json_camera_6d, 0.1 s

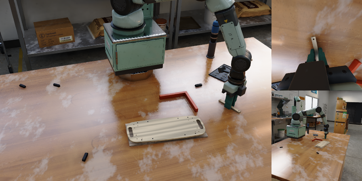R 412 62 1213, -1 81 59, -79 36 -50, 15. Camera 1541, 0 -81 -59
{"arm": {"position": [0.412, 0.062, 1.213], "rotation": [0.613, 0.471, -0.634, -0.790, 0.359, -0.497], "gripper": 0.015}}

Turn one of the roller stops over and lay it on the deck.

{"arm": {"position": [0.412, 0.062, 1.213], "rotation": [0.613, 0.471, -0.635, -0.790, 0.359, -0.497], "gripper": 0.000}}
